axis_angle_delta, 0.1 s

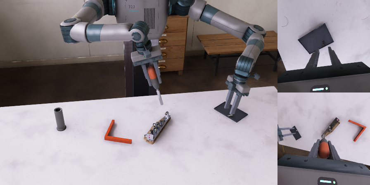R 631 50 261, -4 27 -96, 2 -96 -27, 35. L 575 440 52, 4 -13 -99, 95 31 0, 40. Base. Camera 1829 -33 1032, -82 1 -57, 1 100 -1

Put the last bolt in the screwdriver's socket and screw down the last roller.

right position: 0.0 0.0 0.1; gripper: 2.5
left position: -0.1 0.0 -0.1; rotation: -0.90 -0.41 0.14 1.7; gripper: 1.4
base: 0.0 0.0 0.0
